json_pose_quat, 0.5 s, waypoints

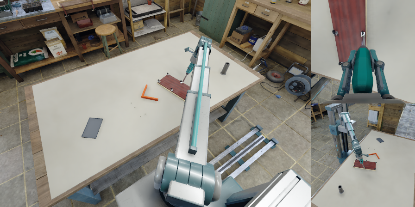R 627 -561 158, 15 18 -97, 27 -95 -14, 28. Base. Camera 18 130 902, 51 -33 -79, -54 -84 0
{"arm": {"position": [0.627, -0.561, 0.158], "rotation": [0.081, -0.985, -0.129, -0.085], "gripper": 0.028}, "base": [0.000, 0.000, 0.000]}

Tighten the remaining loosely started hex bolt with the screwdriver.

{"arm": {"position": [0.640, -0.531, 0.158], "rotation": [0.011, -0.992, -0.126, -0.026], "gripper": 0.000}}
